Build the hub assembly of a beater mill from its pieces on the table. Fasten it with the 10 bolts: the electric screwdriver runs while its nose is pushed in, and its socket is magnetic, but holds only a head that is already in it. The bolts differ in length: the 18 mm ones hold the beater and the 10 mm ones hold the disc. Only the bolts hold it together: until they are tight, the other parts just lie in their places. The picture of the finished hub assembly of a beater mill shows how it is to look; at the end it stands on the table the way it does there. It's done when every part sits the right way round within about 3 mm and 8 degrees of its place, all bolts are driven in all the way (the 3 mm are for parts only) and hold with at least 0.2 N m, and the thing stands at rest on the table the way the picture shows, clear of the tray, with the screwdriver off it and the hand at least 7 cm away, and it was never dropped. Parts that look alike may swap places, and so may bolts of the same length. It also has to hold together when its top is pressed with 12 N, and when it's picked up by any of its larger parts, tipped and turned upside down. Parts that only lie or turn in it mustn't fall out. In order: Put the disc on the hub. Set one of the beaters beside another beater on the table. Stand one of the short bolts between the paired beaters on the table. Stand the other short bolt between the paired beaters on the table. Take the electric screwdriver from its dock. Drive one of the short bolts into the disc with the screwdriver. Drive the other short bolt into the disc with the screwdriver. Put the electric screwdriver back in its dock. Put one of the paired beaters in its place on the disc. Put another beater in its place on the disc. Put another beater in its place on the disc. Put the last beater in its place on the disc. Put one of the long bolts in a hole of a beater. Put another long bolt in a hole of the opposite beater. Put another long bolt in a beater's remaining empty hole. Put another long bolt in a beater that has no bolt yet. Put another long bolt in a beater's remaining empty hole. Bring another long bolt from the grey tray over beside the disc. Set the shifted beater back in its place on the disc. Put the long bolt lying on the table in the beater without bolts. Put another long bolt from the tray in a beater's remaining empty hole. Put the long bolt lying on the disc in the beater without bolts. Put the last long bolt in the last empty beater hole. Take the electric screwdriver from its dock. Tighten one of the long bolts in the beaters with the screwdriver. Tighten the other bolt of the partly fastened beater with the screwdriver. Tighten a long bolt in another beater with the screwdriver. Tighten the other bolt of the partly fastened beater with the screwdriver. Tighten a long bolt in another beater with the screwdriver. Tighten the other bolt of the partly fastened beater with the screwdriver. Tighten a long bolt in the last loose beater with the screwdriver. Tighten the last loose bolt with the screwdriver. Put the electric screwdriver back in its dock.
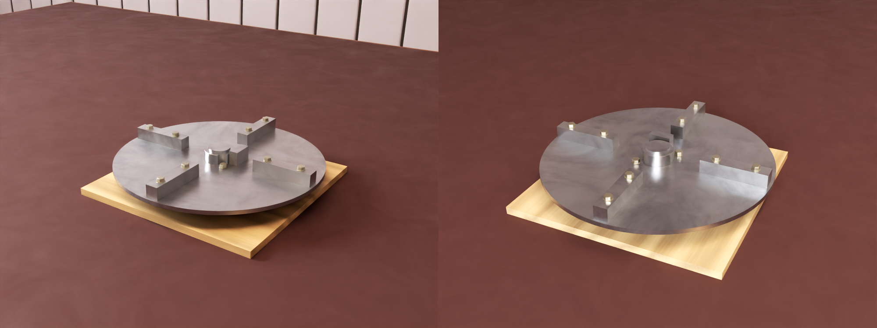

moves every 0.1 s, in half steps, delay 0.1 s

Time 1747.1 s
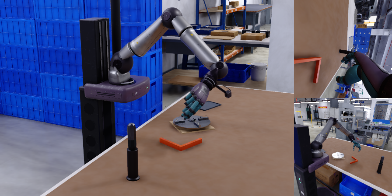C517 R534635628429570508491502400043t516526626i523584627m506586625r490540563l479539556e525547707

R431438421489504473500t501510496i500492499m500493499r500500499
R428442418491504472500t499495500i501496499m500494500r500500502l500500502
R427444416490504471500t498469504i501511499m500507501r500501504l500499504e436462476
R427446416489504469500t498477504i501506500m500504502
R427448419489504469500t499477502i501510500m500508501r500500502
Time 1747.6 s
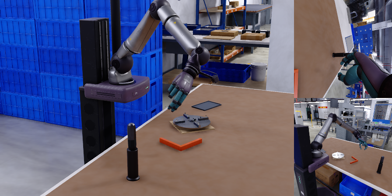C517 R520622610445583505488497401039t516525624i523578626m506579625r490541564l479539558e512537704

R426452417490504471500t499495500i500499500m500498500r500499501l500500502
R425456416490504471500t500496499i500501499m500500499r500499501
R424458411489504469500
R423460410488504467500t500499500i500501500
R422462408488506467500
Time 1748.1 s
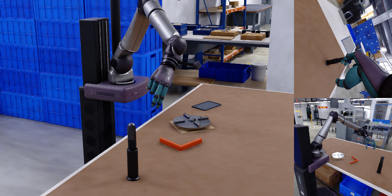C517 R504613590466594499483493402054t515513624i524582625m506581625r490540566l479539560e499532697

R424468411489504469500
R425476416487504470500
R431488426488504472500
R440498435491504475500
R453508447492504481500
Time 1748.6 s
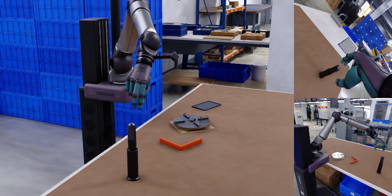C517 R489608571488599492478490403054t515512624i524582626m506582625r490540566l479539560e487533687

R464516461493502486500
R479520476
R486520486497500495500
R493518493
R495514496
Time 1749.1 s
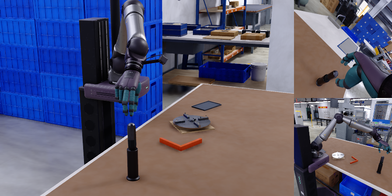C517 R483612563496599489476488404054t515512624i524582626m506582625r490540566l479539560e481536680

hold
R497502502
hold
hold
hold
R499498503
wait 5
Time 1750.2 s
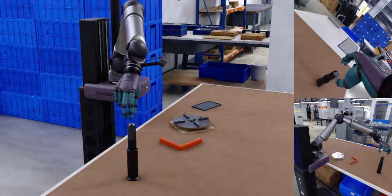C517 R482614563497599489476488404054t515512624i524582626m506582625r490540566l479539560e481537679

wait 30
R499500503500502500500
R499504503500508500500
R501512502500516500500
R501522502500526500500
R503534501500532500500
R503542501500532500500e544532483
